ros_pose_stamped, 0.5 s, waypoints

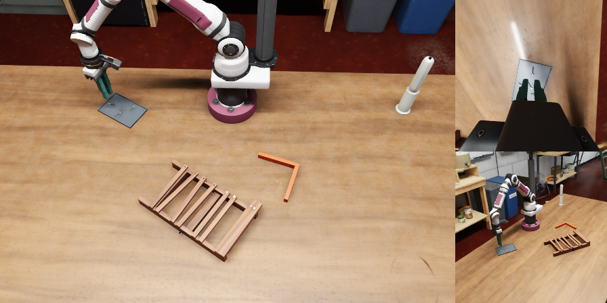R 24 -416 73, 1 2 -100, -93 35 -1, 12. Camera 903 62 1084, -55 -5 -84, -6 100 -3
pose: {position: {x: 0.0242, y: -0.4164, z: 0.0730}, orientation: {x: -0.568, y: 0.823, z: 0.003, w: 0.011}}
gripper: {position: 0.0122}

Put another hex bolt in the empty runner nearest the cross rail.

pose: {position: {x: 0.0207, y: -0.4146, z: 0.0163}, orientation: {x: -0.584, y: 0.812, z: 0.003, w: 0.002}}
